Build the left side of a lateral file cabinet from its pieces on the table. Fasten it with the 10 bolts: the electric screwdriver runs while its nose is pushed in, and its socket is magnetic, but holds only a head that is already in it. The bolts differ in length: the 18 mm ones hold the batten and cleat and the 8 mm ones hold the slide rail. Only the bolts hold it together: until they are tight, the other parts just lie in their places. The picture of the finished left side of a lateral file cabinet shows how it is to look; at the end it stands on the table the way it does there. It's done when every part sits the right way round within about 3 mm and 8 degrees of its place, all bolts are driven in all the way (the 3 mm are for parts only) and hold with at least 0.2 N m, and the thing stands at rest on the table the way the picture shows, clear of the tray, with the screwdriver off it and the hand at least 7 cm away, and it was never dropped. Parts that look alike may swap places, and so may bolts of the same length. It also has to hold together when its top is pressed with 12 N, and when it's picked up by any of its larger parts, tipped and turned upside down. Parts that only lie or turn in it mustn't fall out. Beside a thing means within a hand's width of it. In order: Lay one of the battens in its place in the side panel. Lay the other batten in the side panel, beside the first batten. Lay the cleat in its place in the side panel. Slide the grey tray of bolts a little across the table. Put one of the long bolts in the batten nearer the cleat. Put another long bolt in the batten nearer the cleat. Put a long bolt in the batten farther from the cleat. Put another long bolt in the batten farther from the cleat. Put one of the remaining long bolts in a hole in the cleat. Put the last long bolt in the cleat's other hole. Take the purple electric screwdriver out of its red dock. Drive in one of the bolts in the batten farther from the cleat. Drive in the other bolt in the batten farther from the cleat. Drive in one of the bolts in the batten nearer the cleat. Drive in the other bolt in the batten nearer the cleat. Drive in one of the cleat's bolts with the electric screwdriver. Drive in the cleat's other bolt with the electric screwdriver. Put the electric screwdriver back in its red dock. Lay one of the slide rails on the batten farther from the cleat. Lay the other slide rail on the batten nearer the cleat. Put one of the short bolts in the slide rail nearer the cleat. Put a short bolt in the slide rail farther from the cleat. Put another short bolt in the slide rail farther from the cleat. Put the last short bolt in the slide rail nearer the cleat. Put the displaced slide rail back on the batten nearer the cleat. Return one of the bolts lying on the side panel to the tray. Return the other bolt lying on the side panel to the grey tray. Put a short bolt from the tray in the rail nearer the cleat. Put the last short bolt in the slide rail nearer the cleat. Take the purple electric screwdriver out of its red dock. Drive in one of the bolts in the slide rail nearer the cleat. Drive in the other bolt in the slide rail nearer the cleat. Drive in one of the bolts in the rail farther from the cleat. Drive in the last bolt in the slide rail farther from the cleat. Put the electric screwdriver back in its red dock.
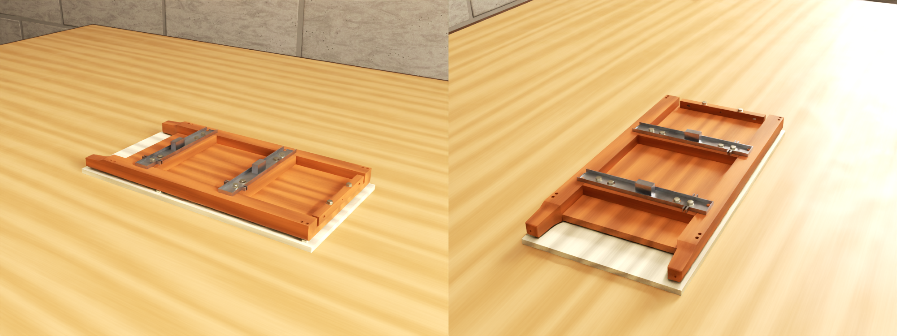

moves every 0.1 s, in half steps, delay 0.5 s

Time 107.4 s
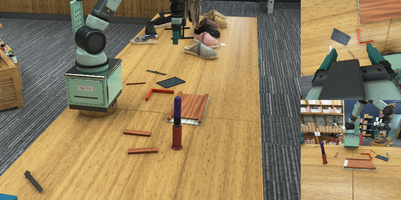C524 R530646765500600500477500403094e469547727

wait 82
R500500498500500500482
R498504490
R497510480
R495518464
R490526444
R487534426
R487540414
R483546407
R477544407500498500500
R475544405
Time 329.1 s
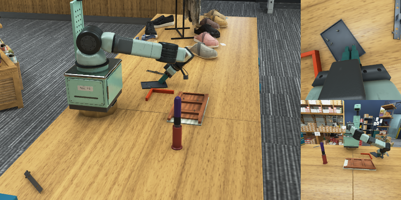C524 R507714788439577521533500595009e513641705

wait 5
R500500500500500500497
hold
hold
R500500500500500500497
hold
hold
R500500500500500500507
hold
hold
hold
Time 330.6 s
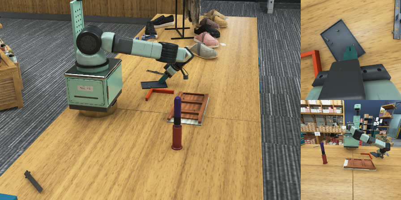C524 R507714788439577521533500595002e513641705

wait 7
R500498500
R500492500
R498486498
R490490488
R483498483
R488506488
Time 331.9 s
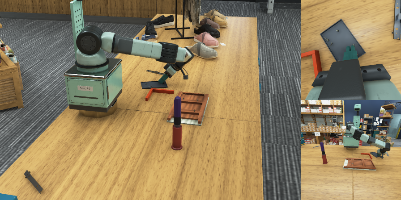C524 R507714788439577521533500595002e513641705

R496512496
hold
R500504500
R500502500
hold
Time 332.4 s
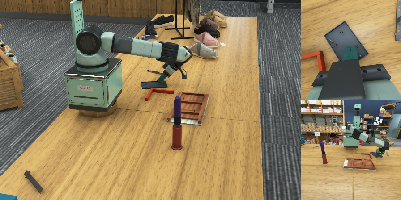C524 R505712785439577521533500595002e514640701

hold
hold
R500500500500500500514
R500500500500500500511
hold
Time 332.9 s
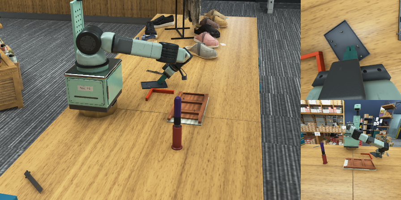C524 R505714785439577521533500595002e514640701

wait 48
R500492500
R500482500
R508472498502500508500
R520462493507500522500
R520472493509500522500
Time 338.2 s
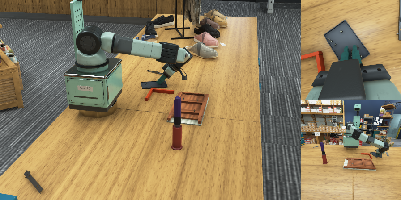C524 R505714785439577521533500595013e514641701

R510498498504500512503
R502510500
R500508500
R500504500500500500495
hold
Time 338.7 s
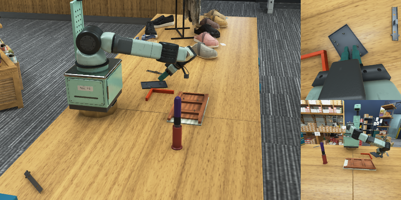C524 R508707784431569524533500595013e514641701

hold
hold
hold
hold
hold
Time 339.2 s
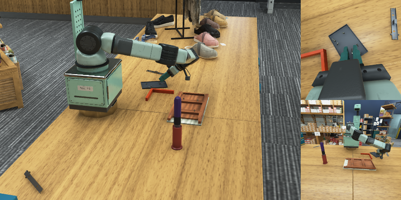C524 R508708784430567524532500595011e513643702

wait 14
R500504500
R498508500
R498516500
R498520502
R498518502
R498512500
R500508498
R500504500
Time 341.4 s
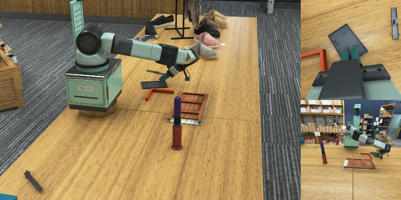C524 R508710784430567524533500595011e513644702

R500502500
hold
hold
hold
hold
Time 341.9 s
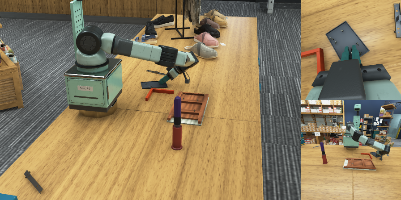C524 R508713784430567524533500595011e513645703

hold
hold
hold
hold
R500500500500502500497
hold
hold
R500500500500500500497
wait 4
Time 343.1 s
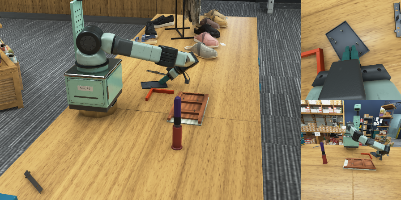C524 R508713784430567524533500594007e513645703

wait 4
R500496500
R500488500
R506480494498504494500e503488482
R515474483495510484500
R525474469489520474500
R535478457483528465500
R542484449476532457500
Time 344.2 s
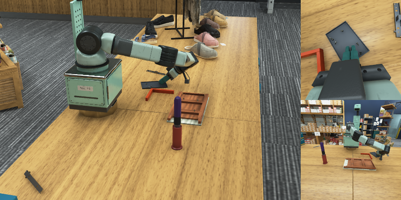C524 R508712784430567524533500594006e513645702

R544488446470536455500
R544490448469536459500e496396490
R546490448467536461500
R546492450463536463500
R546492450459536463500
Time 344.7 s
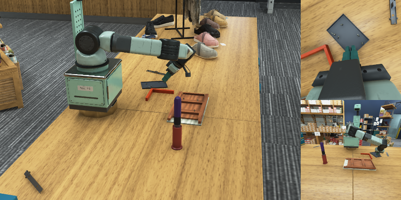C524 R515706775457587526552500586006e515627688

R548492450457536465500e490442568
R548492450455536470500
R548494452453536474500
R546496454453534478500
R541500459457532481500
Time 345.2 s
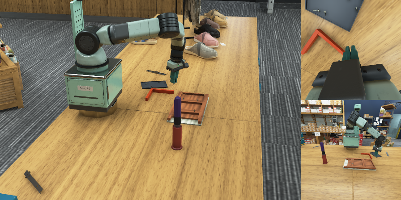C524 R528704761498600502578500563006e513600694

R533506467464526487500
R523510479474518493500
R512516490
R502514496
hold
